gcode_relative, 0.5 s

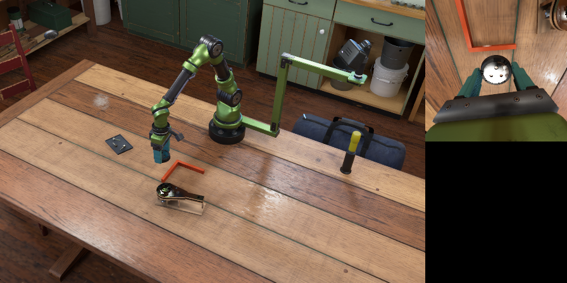R 364 -110 97, 0 -1 -100, 99 16 0, 66. Camera 1486 705 1348, -67 -35 -65, -49 87 3

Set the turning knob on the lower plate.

G91 G1 X85.1 Y67.1 Z14.9 A-0.1 B0.1 C9.5 S55.9
